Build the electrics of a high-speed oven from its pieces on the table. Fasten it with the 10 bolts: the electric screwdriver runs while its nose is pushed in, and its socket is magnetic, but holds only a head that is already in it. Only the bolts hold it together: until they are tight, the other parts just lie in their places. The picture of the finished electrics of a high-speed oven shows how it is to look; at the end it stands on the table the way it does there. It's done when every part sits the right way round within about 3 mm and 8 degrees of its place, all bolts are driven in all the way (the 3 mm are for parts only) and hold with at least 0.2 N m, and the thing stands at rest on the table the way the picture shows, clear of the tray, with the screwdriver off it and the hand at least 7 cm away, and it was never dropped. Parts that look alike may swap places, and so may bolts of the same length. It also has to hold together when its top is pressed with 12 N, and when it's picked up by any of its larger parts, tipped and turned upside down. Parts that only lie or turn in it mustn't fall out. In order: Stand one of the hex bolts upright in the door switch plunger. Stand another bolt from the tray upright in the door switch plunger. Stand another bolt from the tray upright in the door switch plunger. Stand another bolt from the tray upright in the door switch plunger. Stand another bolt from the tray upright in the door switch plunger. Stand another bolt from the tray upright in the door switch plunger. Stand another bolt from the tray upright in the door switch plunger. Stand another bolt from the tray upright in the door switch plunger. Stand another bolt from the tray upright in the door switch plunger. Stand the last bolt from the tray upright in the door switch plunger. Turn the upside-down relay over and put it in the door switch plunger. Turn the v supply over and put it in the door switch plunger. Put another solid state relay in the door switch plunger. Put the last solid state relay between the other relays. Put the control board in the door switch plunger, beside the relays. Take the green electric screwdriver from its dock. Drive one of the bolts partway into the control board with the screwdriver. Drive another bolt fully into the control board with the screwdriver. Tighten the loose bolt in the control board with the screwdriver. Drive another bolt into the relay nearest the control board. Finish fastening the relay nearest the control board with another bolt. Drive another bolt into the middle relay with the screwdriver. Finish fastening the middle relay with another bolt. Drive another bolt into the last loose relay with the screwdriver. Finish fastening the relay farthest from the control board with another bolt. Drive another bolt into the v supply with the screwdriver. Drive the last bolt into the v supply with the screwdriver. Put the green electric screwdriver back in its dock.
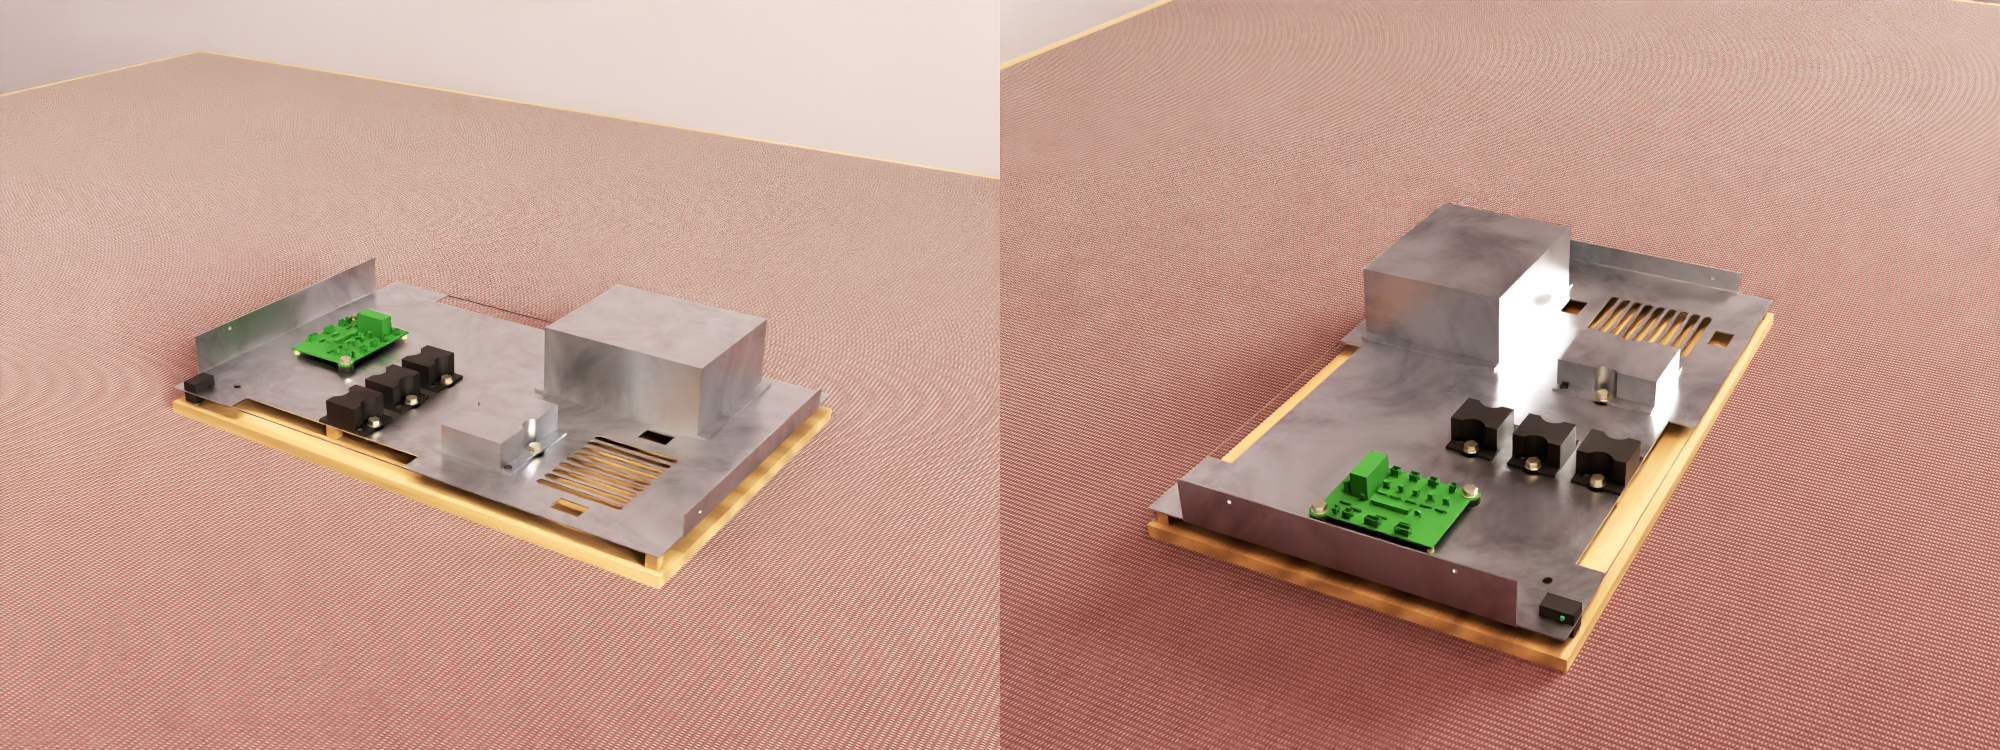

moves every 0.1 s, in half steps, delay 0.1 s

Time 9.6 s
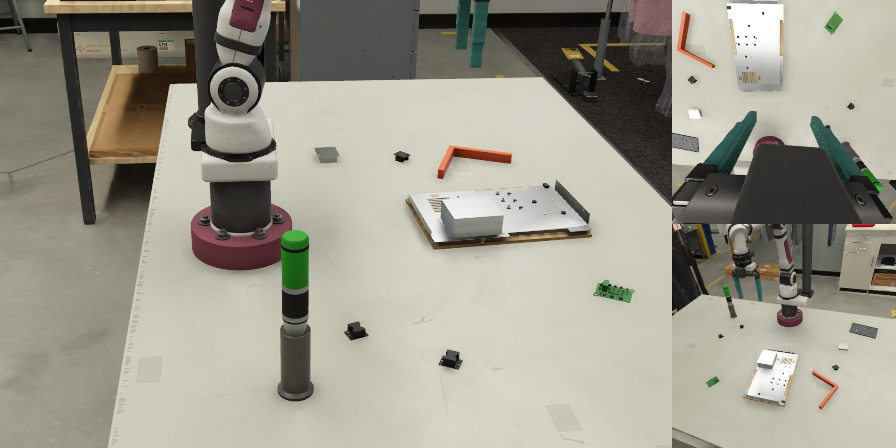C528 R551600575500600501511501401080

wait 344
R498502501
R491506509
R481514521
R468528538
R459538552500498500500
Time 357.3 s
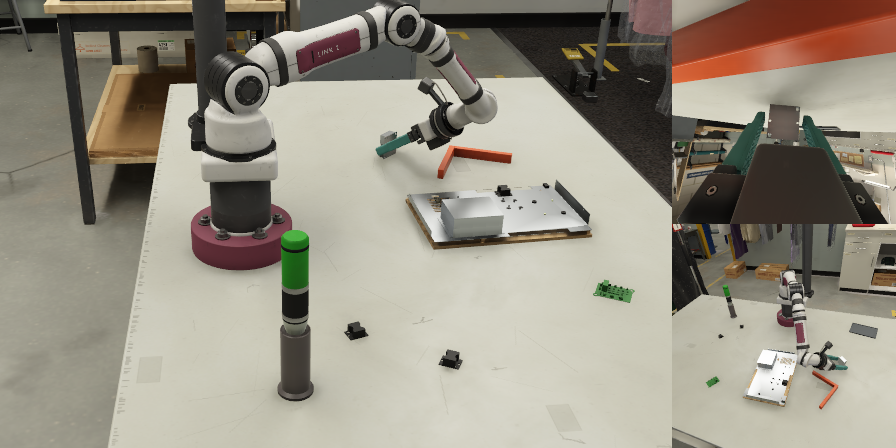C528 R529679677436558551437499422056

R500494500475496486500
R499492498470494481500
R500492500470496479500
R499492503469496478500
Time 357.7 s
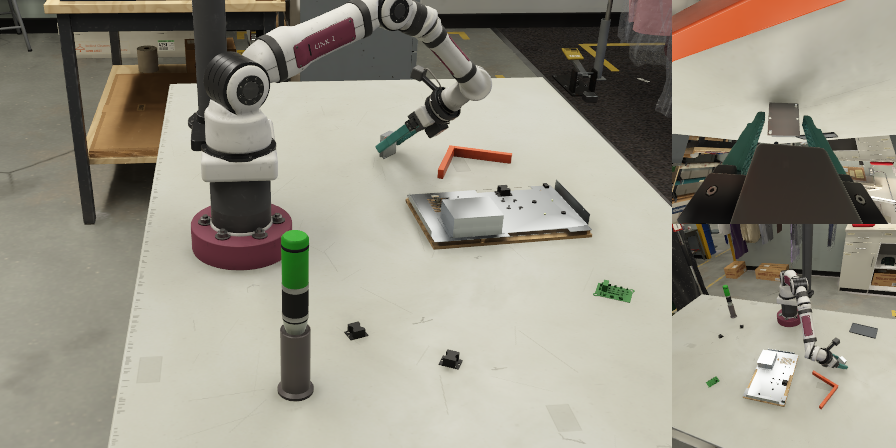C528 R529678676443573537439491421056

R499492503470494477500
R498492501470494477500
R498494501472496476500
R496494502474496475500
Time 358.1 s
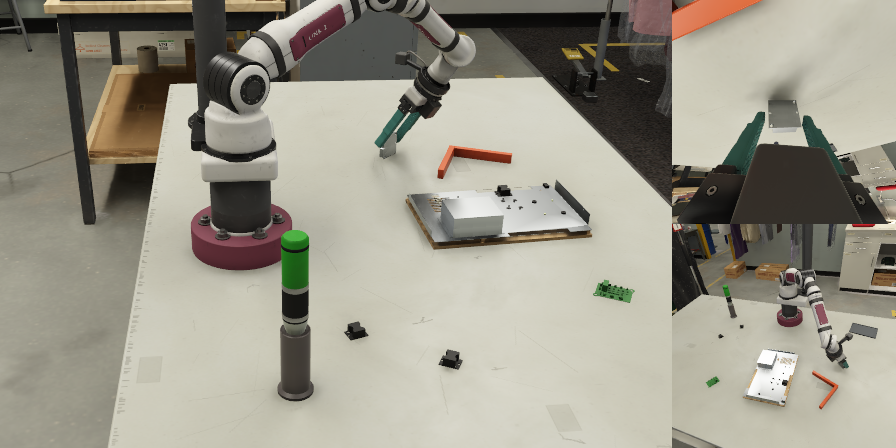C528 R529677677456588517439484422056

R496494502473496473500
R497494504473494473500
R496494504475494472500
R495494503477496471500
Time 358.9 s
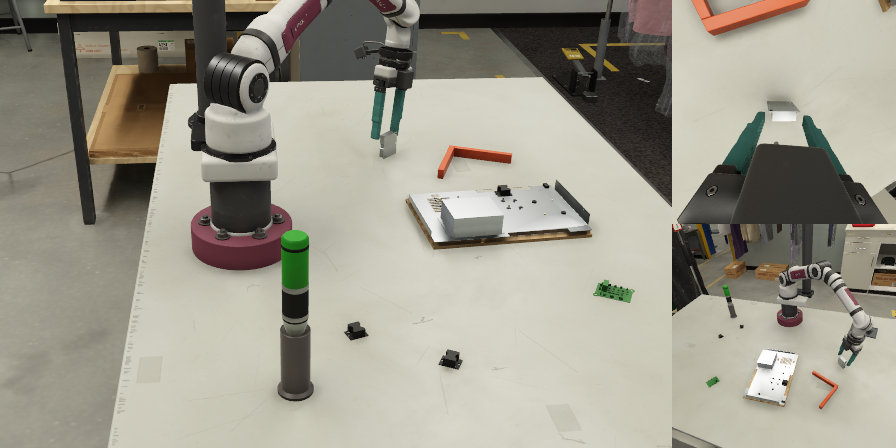C528 R527674678496598480437482425056

R497494504479494468500
R497494504481496467500
R499494503483496466500
R498494501484494468500
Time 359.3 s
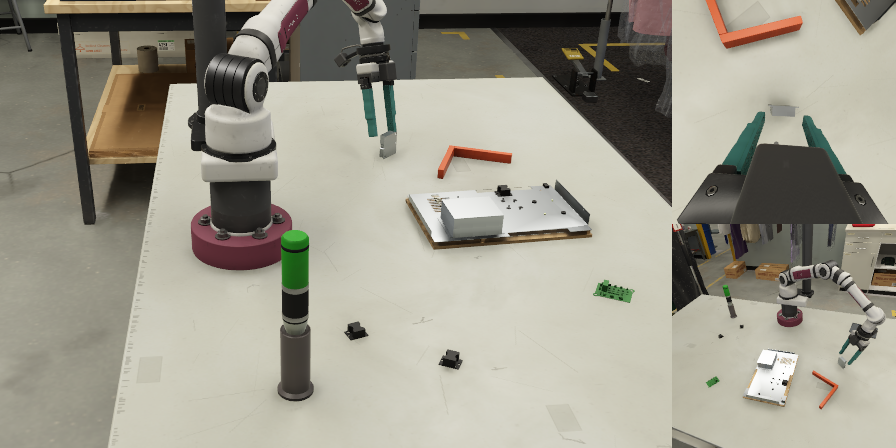C528 R527673678523591465435488425056

R497494504486494467500
R496496504487496464500
R495498503487496464500
R496500502490496471500
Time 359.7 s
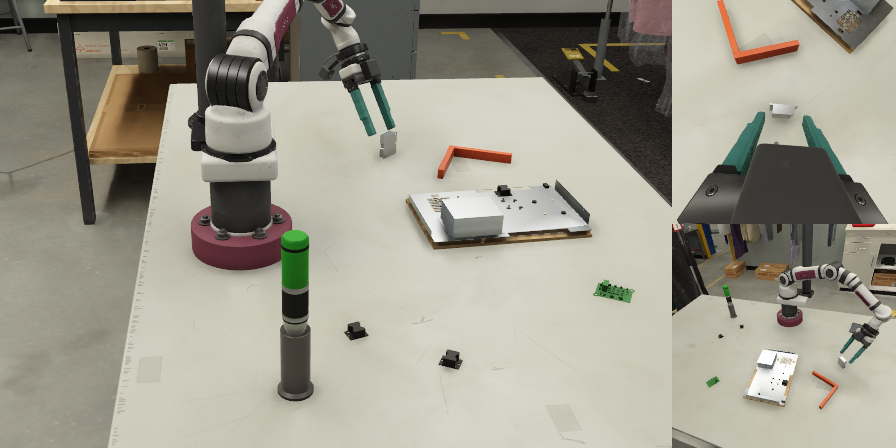C528 R526672679544580458436495424056

R498502501494496479500
R498502501496498487500
hold
hold
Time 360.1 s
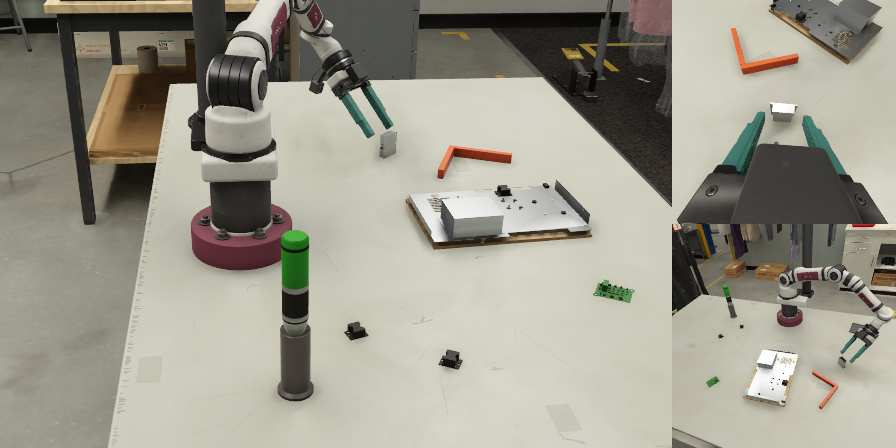C528 R526672679555571456437500423056

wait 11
R500500500500500500492
R504502498
R505506497
R506510495500500500492
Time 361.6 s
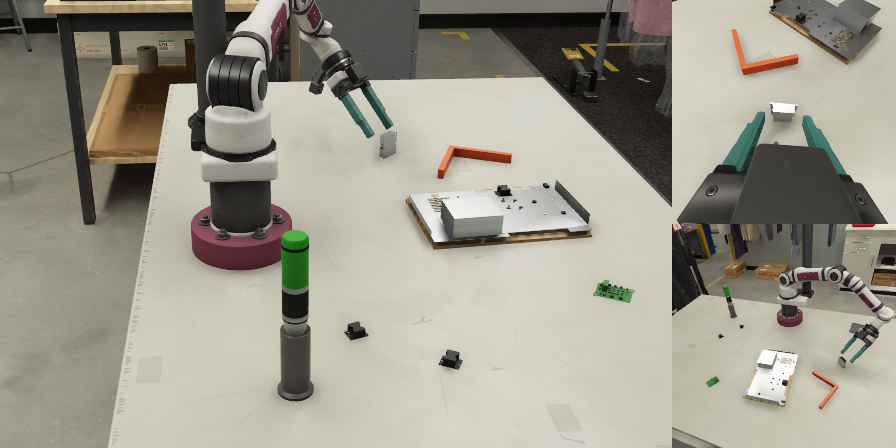C528 R526672679555571456437500423048

R510512493
R512514492
R510512493
R507508496
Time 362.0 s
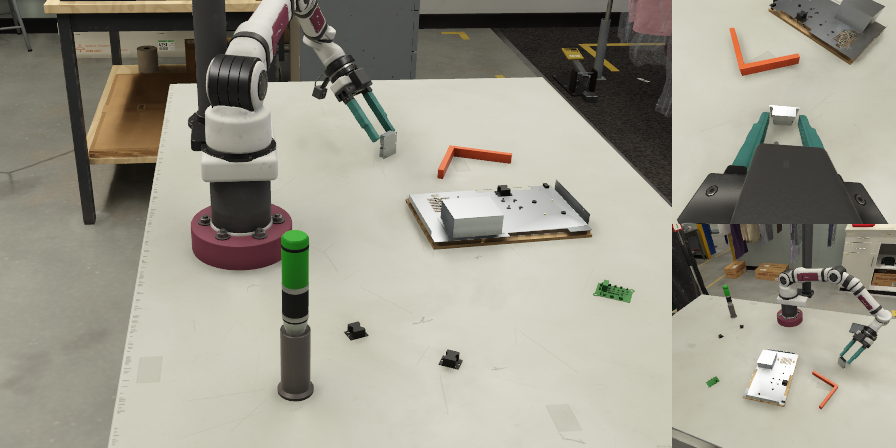C528 R528675677555571455437500423042

R504504498
hold
hold
R500500500500500500492
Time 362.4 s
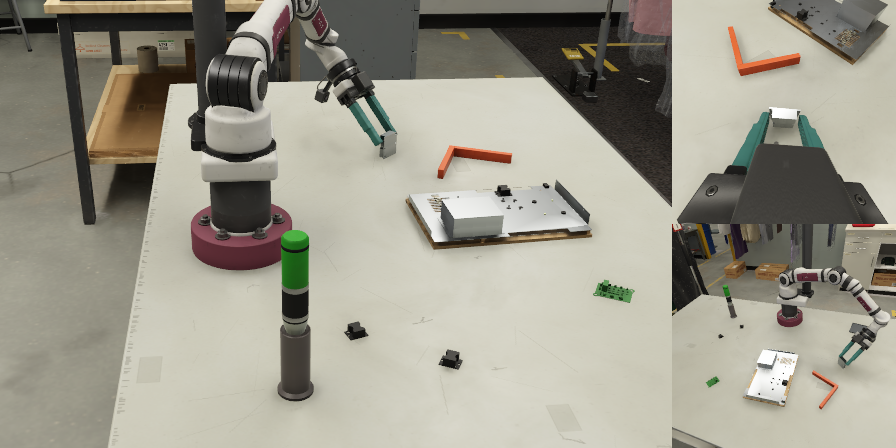C528 R529676677555571455437500423042

hold
hold
R500500500500500500492
hold
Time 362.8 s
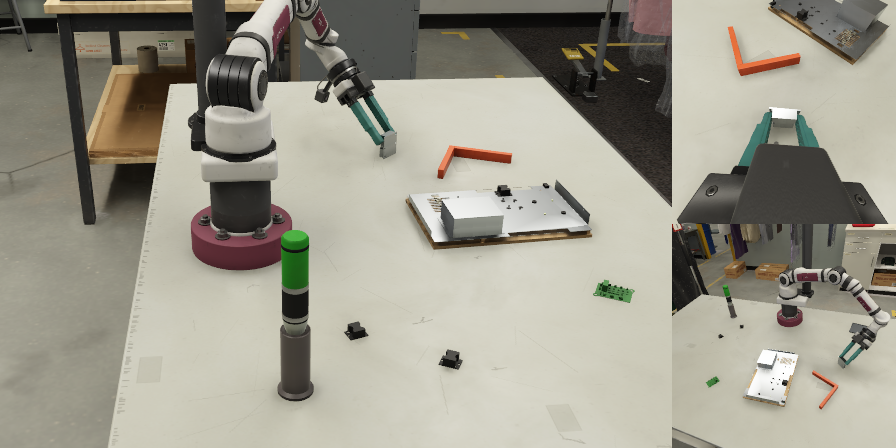C528 R529676677555571455437500423033

R500500500500500500492
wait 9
R500498500
R500494500
R502486499498498501500
R503478496
R505474493495496503500
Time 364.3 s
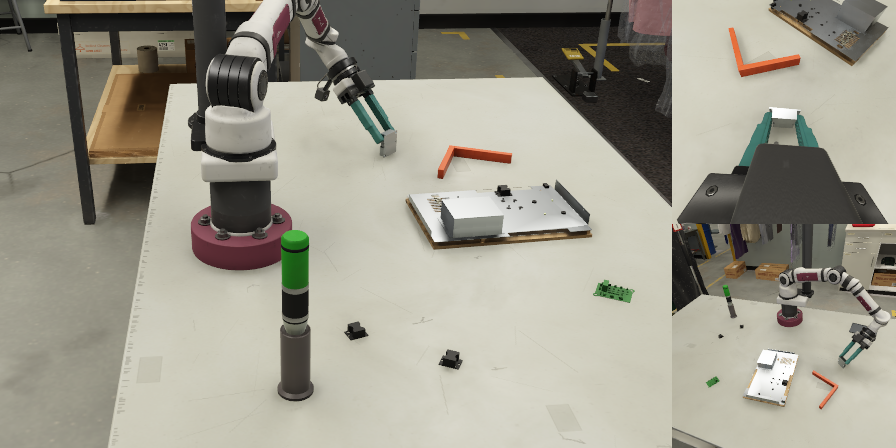C528 R529674677555571456437500422033

R507474487488490508500
R508478480483486515500
R512484476480482519500
R514490475479480520500
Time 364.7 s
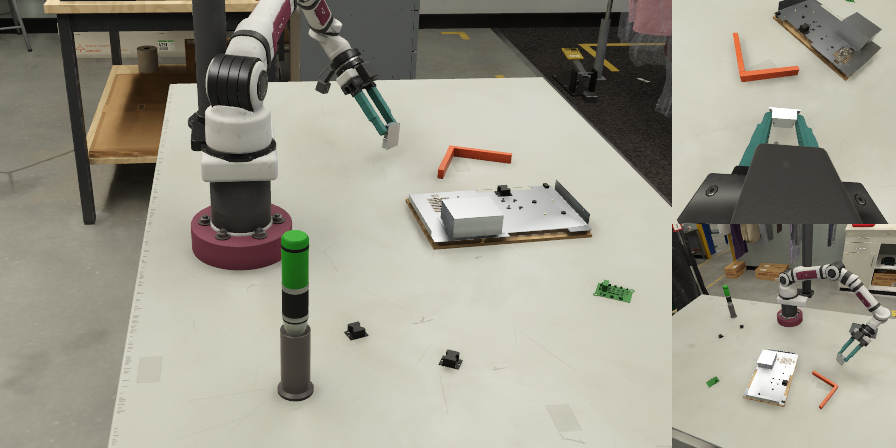C528 R531669673553571454445488418033

R513494473479480520500
R515496472479480521500
R516494474479480521500
R515494477479478521500
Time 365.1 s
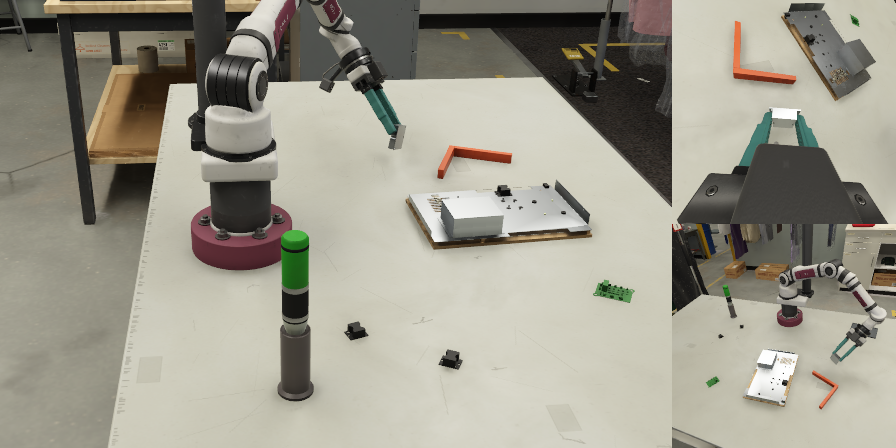C528 R534668668549572451462467414033

R514496475479478521500
R516496474481480521500
R515496472482480522500
R515496472480480523500
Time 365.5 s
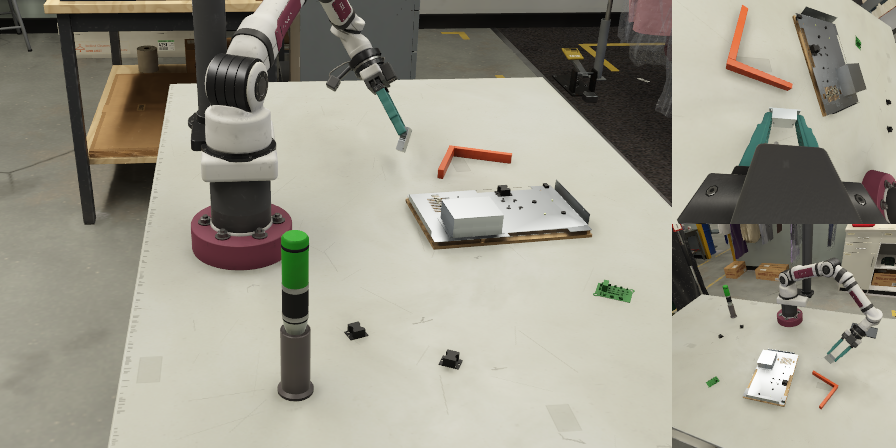C528 R538667662545573448483450415033

R516496474480480523500
R516496474482480522500
R516496474482480522500
R516498474482478522500
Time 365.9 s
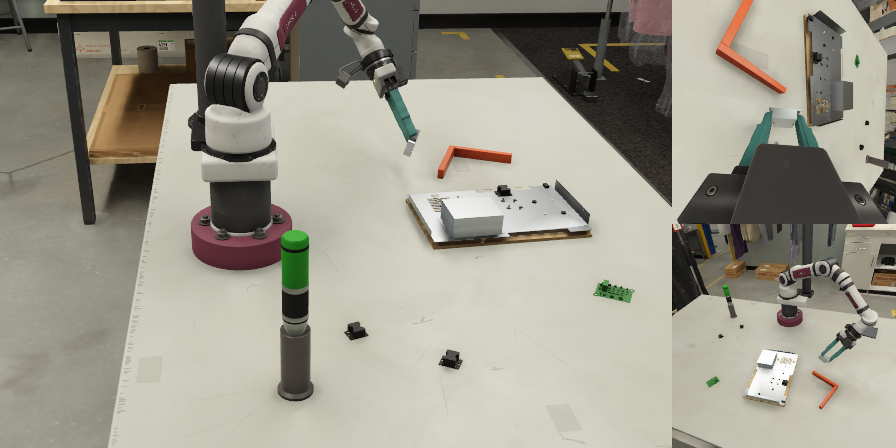C528 R541667656540573445506438422033

R514498475483478524500
R514498475483480524500
R513498473483480524500
R515500472485480523500
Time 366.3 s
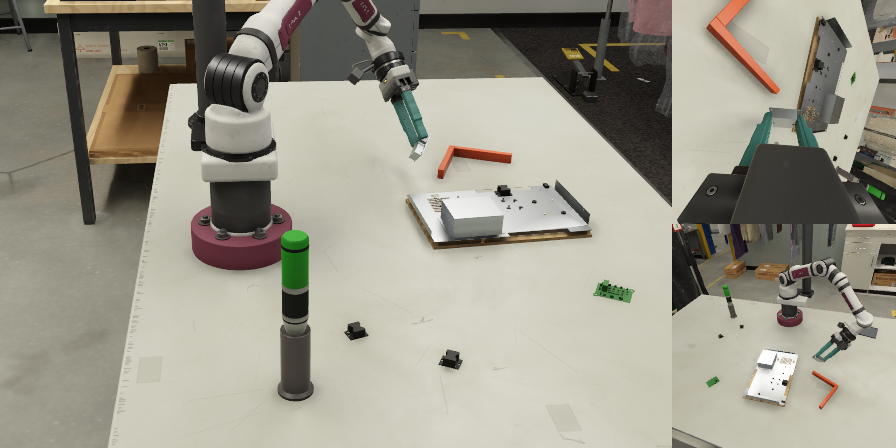C528 R545666651536573442530432433033

R516500474486480525500
R516500474484478526500
R514500475486478525500
R514500475486480525500
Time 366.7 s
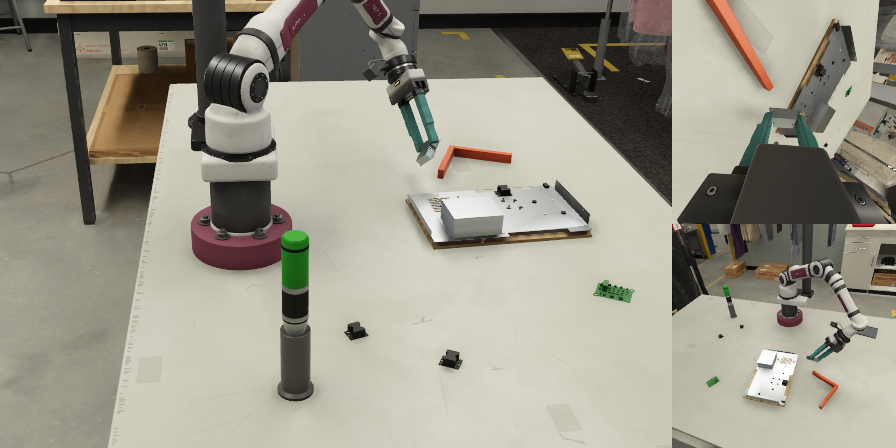C528 R548667644530573439556434449033

R514500475486480525500
R516502474486478525500
R516502474486478525500
R516502474487480527500
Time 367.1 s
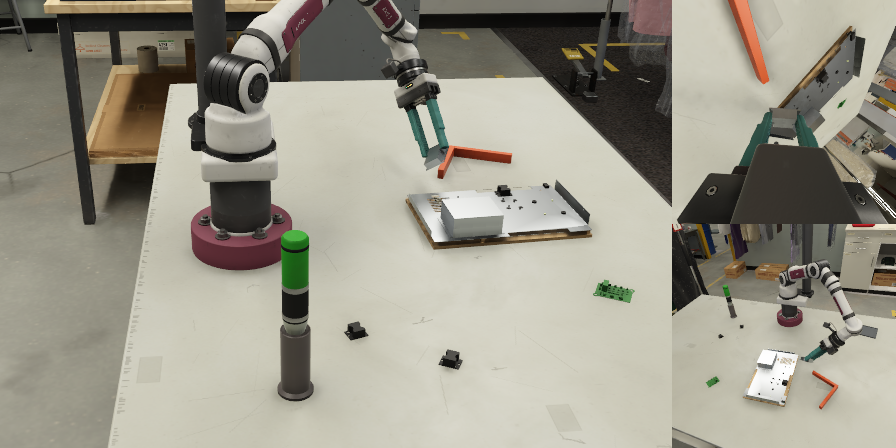C528 R551667639527572436573442464033

R516502474488480526500
R516502474488478526500
R514502475488478526500
R514502475489480528500
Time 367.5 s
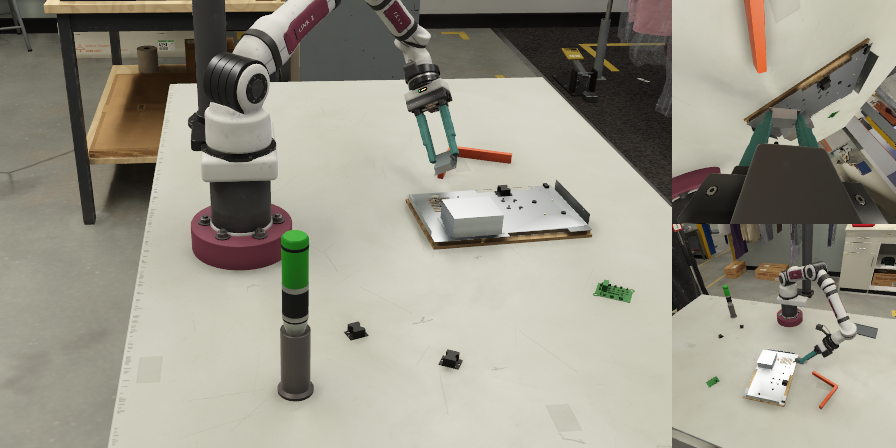C528 R555668634522572434588456482033

R516504474489480528500
R516506474489478528500
R516504474491478527500
R516504474491480527500
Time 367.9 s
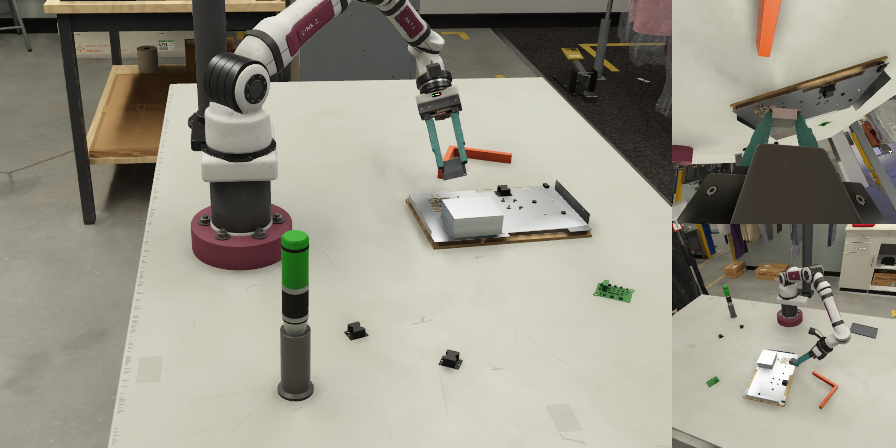C528 R559669627517571432597477501033

R516504474491480527500
R516506474492480524500
R519512470494484519500
R517516471496490513500
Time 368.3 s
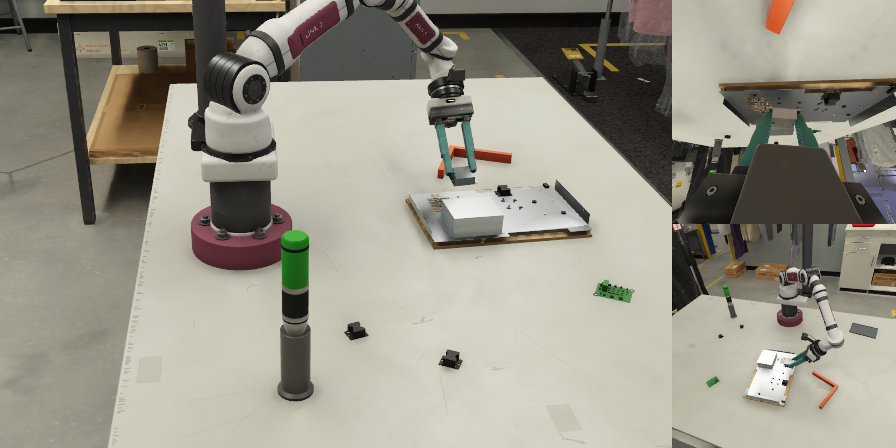C528 R562671622514570430599494514033

R512520479497494508500
R507522487
R504516494
R502508499
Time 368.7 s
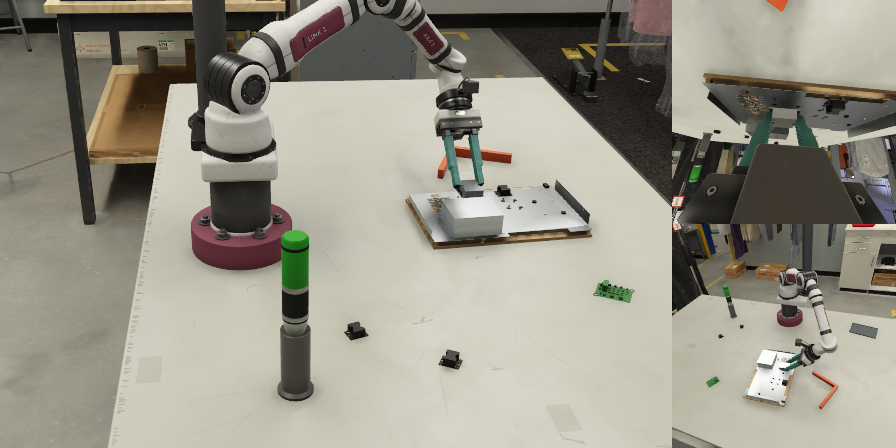C528 R564675618513570430598500518033

R500504500
hold
hold
hold
